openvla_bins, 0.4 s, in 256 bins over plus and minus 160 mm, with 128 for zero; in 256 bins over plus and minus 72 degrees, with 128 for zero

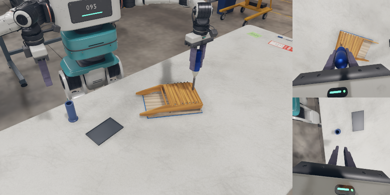R -390 -66 934, 0 77 63, 51 54 -67, 22. L 234 -148 1109, 2 78 62, -84 35 -42, 37. Base. Camera 809, 0 -77 -63

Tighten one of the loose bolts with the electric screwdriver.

128 128 128 128 128 128 44 121 96 170 128 128 128 54 128 128 128
